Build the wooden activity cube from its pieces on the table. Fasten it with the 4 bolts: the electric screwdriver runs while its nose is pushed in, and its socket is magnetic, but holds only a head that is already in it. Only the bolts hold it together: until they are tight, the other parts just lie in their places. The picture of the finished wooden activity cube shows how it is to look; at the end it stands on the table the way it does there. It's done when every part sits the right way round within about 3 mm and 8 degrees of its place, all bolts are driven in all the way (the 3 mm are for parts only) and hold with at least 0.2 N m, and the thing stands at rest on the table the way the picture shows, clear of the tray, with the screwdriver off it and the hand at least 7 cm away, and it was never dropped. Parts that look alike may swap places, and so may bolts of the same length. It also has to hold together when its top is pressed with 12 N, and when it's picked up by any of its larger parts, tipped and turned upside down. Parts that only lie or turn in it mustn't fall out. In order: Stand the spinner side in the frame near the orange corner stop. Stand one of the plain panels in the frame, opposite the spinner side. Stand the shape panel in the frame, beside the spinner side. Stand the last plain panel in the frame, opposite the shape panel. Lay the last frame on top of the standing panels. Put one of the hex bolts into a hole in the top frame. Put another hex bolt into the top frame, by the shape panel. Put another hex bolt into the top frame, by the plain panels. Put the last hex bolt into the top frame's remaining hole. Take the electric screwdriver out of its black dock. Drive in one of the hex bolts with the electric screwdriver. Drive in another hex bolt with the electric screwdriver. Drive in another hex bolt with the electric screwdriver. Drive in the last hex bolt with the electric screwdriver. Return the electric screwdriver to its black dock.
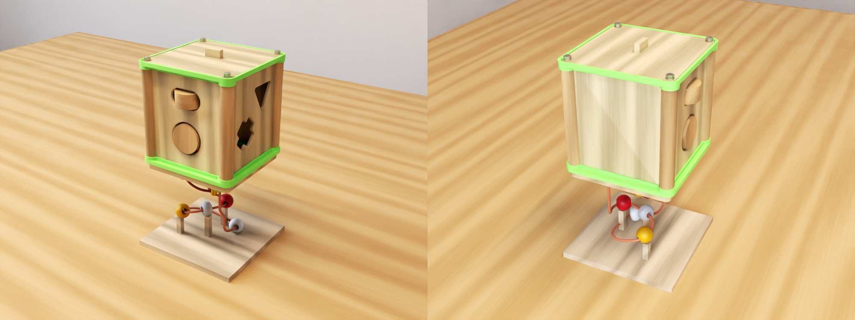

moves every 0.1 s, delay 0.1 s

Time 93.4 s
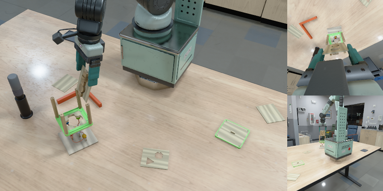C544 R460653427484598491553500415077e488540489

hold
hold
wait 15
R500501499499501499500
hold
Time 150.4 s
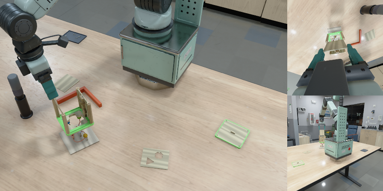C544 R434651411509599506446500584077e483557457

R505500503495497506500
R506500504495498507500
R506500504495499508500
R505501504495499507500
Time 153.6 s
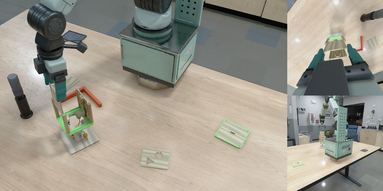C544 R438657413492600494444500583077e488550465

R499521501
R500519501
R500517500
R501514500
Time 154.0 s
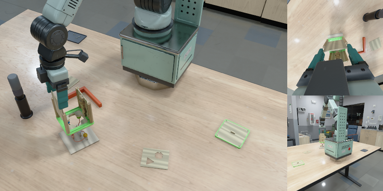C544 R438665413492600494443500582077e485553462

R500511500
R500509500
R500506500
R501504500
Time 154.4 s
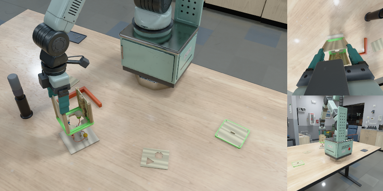C544 R438670413492600494444500583077e484555459

hold
hold
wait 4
R500500500500500500514
R500500500500500500513
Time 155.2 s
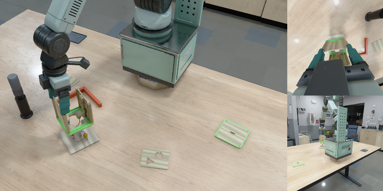C544 R438671413492600494444500583077e484556459

hold
hold
R500499500500500500504
R500496500
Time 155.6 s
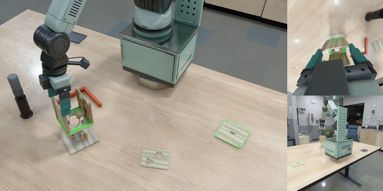C544 R438671413492600494444500583090e484556459

R500492500
R500487500
R499484499
R499485499
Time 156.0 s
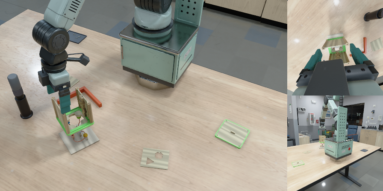C544 R438666413492599494443500582094e485554460

R500488499
hold
hold
hold
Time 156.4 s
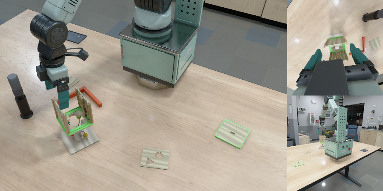C544 R438663413492600494444500583094e486552462

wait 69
R507501499
R516502497500501500500
R528503495500504500500
R539505493501507499500
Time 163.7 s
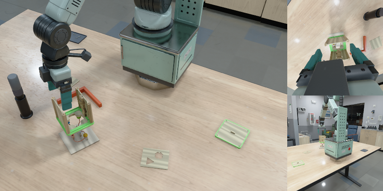C544 R441663412492599494444500583094e488552462

R547505491501509499500
R550504491501511499500
R553503490500512498500
R552503491500513498500
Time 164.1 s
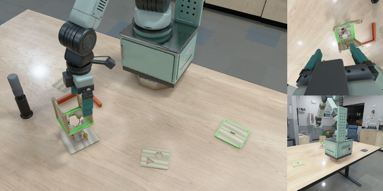C544 R460665408492600497455500589094e499551459

R551504491501513498500
R550506491501512498500
R551508491501512498500
R550510492500512498500
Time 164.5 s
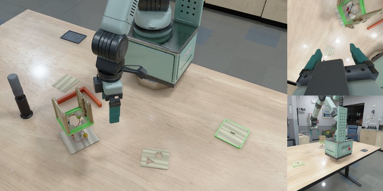C544 R482667404494600499473500596094e510551457

R545518491500512498500
R542529489500512498500
R533539490500512498500
R524546493500512498500
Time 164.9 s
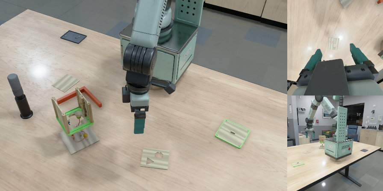C544 R502675399496600500491500600094e521555451

R513551497500512498500
R505551499500512498500
R500544501499509498500
R499536502499505499500
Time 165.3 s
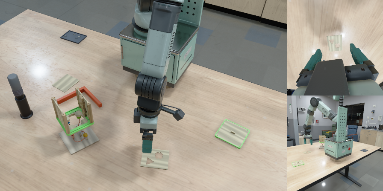C544 R509696397499600501510499600094e523569439

R500526502
R500517501
R500509500
hold
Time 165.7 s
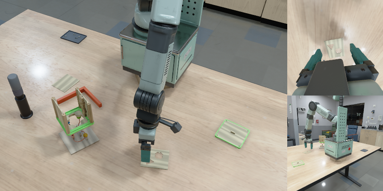C544 R509708398500600500514500599094e521577433

hold
hold
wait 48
R498502500
R492507499
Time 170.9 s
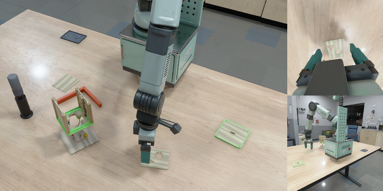C544 R509709398500600500514500599094e521577433

R488513498
R489517499
R492517500
R496514499
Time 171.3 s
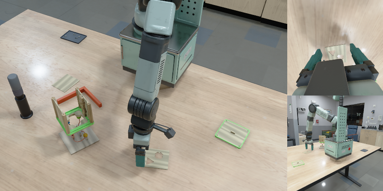C544 R504715398500600500514500599094e517581430

R498510498
R500507499
R500505500
R500504500
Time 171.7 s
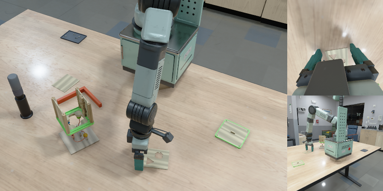C544 R504719397500600500514500599094e515585428

R500503500
hold
hold
R500500500500501500478
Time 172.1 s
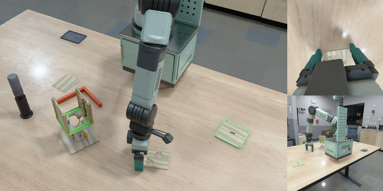C544 R503720397500600500514500599094e515586427

hold
R500500500500500500500
hold
hold
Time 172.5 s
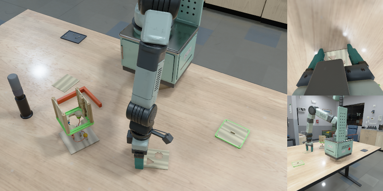C544 R503720397500600500515500599077e515586427

R501500500500500500493
hold
R500500500
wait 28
R500494500
R500485501
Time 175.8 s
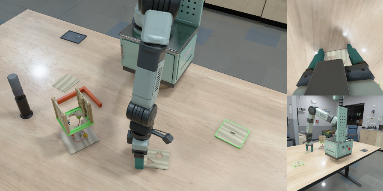C544 R504720397500600500515500599077e515586427

R500473502500499501500
R499461502501498502500
R498451502501495503500
R498447503501493504500
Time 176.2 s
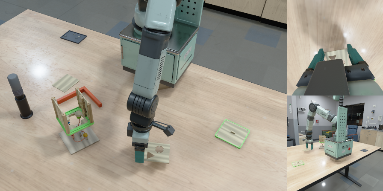C544 R503708398499600500513500599077e518577432

R494445505500492506500
R488447509500491507500
R479453516500490507500
R469460522500490507500
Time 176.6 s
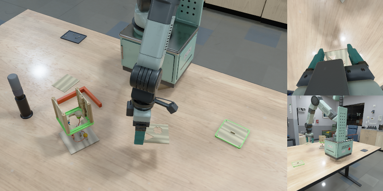C544 R501686400491600500501501600077e525562445

R463471527500491506500
R461481530500491506500
R459488532500491507500
R457490532499491507500
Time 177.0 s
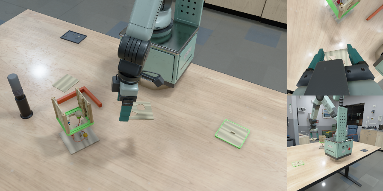C544 R486672412482598497487500599077e521550458

R455490532499491506500
R455489530499490506500
R457490530498490507500
R457490532498491507500
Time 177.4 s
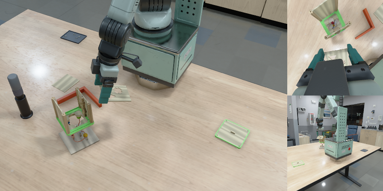C544 R468668425474596492472500596077e514545466

R458491532498491506500
R458492531498491506500
R459498530497491506500
R460508528497491506500
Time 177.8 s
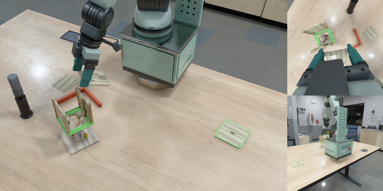C544 R450664440467593485459500591077e505541476

R462522522497491506500
R469535514497491505500
R478545506497491505500
R489549498496492505500e464542453
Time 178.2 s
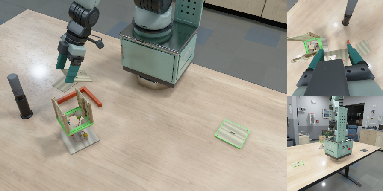C544 R434673449462589476446500584077e487545475

R497550498497493505500
R504551502497494504500
R508544506498497502500
R511534508
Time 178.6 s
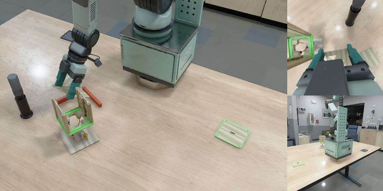C544 R432694449460585467437500578077e471565456

R512522509
R511511509501500499500
R510502508504500496500
R509494507507500492500
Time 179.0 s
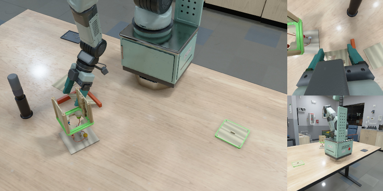C544 R437704453460585467437500577077e466577449

R511490509509500489500
R514489511511499487500
R516490513512499486500
R517492514512500486500
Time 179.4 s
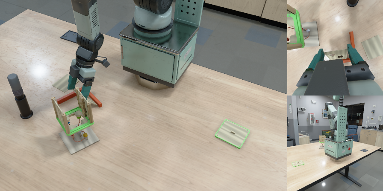C544 R442701457473594477436500577078e469566457

R517495515512500486500
R517497515511500487500
R514499513509500489500
R511500511507500492500
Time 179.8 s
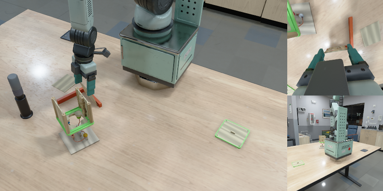C544 R449698463492600494436500577078e465559470

R506501507504500495500
hold
hold
hold
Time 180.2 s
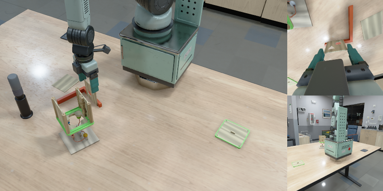C544 R452698466501600500436500577077e461559476

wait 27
R500501500500500500490
R500496500
R499487499
R499475498500506499500
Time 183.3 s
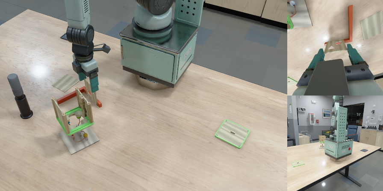C544 R452697466501600500436500577077e461558477

R499464499502514498500
R499459499503522496500
R501457500503528494500
R502458500502531493500e521481530
